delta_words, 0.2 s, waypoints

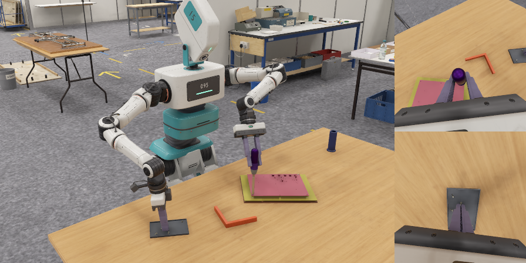R -140 909 1244, 11 99 0, -2 0 100, 2. L 225 745 1444, 11 82 -56, -98 0 -19, 32. Base. Camera 925, -1 38 92, 100 2 0

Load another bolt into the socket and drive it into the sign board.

R right 0 tipaway 0 close 1 L up 1 tipaway 0 close 31 B500500500
